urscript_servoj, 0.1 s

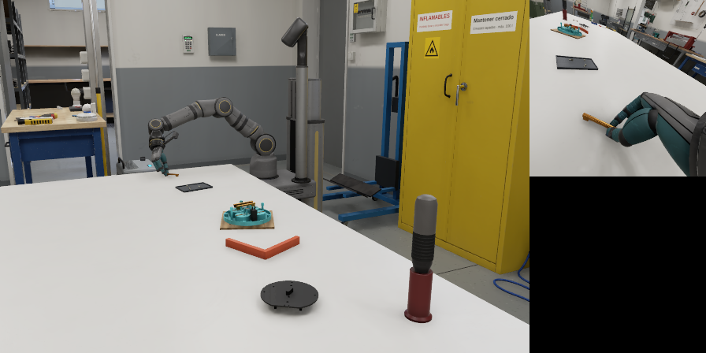R joints 8 41 16 69 35 64 -50, 557 159 12, -34 28 -90, 66 75 -2, 0, tips 13 32 104, 14 46 105, 5 37 54. Torso joints 310. Base. Camera 951 2047 448, -39 -89 -23, -91 40 -1
servoj([0.1321, 0.7186, 0.2750, 1.2072, 0.6193, 1.1083, -0.8784])
rq_move(255)
set_thumb([0.013, 0.032, 0.104])
set_index([0.014, 0.046, 0.105])
set_middle([0.005, 0.037, 0.054])
set_torso([0.310])
set_base([0.000, 0.000, 0.0000])

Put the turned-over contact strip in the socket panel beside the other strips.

servoj([0.1311, 0.7182, 0.2749, 1.2058, 0.6188, 1.1091, -0.8766])
set_thumb([0.014, 0.037, 0.103])
set_index([0.015, 0.043, 0.103])
